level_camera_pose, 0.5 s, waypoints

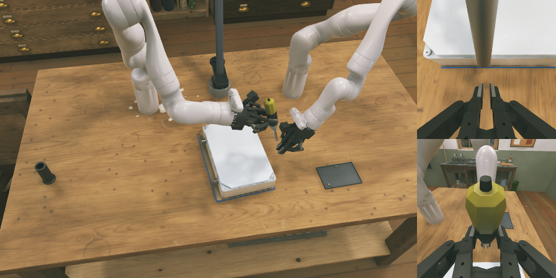R 197 863 761, 92 34 21, 23 -2 -97, 32. L 280 1057 780, -51 85 -13, -24 1 97, 12. Camera 1131, 0 79 61, 100 0 0
R549716440592534521523498403032 L570764445449585487476501597012

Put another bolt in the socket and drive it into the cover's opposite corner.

R517713428592534521523498403000
